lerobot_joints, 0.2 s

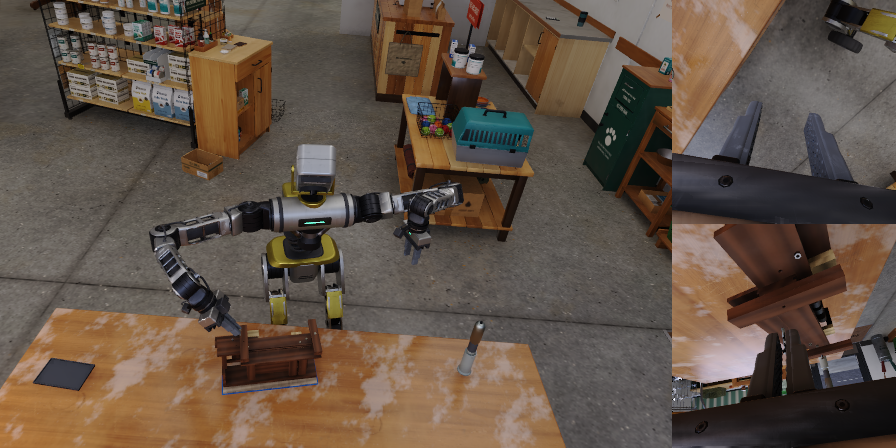R joints 94 73 -84 92 -57 77 123, 466 -301 229, 16 60 -78, -97 26 0, 6. L joints 146 73 -114 124 -60 106 -29, 299 299 303, 0 1 -100, -98 -17 0, 41. Torso joints 347. Base. Camera 1472 -316 1346, -78 23 -58, 22 97 8
{"right_j1.pos": 93.6, "right_j2.pos": 72.9, "right_j3.pos": -84.5, "right_j4.pos": 91.9, "right_j5.pos": -56.7, "right_j6.pos": 77.2, "right_j7.pos": 122.8, "right_grip.pos": 5, "left_j1.pos": 146.2, "left_j2.pos": 73.0, "left_j3.pos": -114.3, "left_j4.pos": 123.7, "left_j5.pos": -60.3, "left_j6.pos": 106.1, "left_j7.pos": -28.6, "left_grip.pos": 37, "t1.pos": 346.6, "forward.pos": 0.0, "left.pos": 0.0, "turn_left.pos": 0.0}

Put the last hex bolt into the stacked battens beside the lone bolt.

{"right_j1.pos": 95.6, "right_j2.pos": 73.2, "right_j3.pos": -89.3, "right_j4.pos": 93.0, "right_j5.pos": -55.0, "right_j6.pos": 73.6, "right_j7.pos": 121.9, "right_grip.pos": 0, "left_j1.pos": 145.7, "left_j2.pos": 73.0, "left_j3.pos": -113.3, "left_j4.pos": 123.5, "left_j5.pos": -60.1, "left_j6.pos": 106.6, "left_j7.pos": -28.4, "left_grip.pos": 37, "t1.pos": 342.6, "forward.pos": 0.0, "left.pos": 0.0, "turn_left.pos": 0.0}
